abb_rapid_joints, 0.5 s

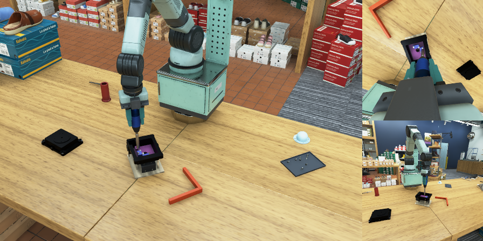R joints 8 31 16 110 -13 40 -30, 449 4 226, 0 0 -100, 71 -71 0, 33. Camera 1320 670 973, -72 -40 -57, -48 88 0
MoveAbsJ [8.0,31.3,15.8,110.4,-12.6,40.3,-29.8], vmax, fine, tool0;
g_MoveTo 33.3;

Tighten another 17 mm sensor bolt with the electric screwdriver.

MoveAbsJ [7.4,34.1,14.7,110.9,-13.7,36.9,-29.0], vmax, fine, tool0;
g_MoveTo 1.1;
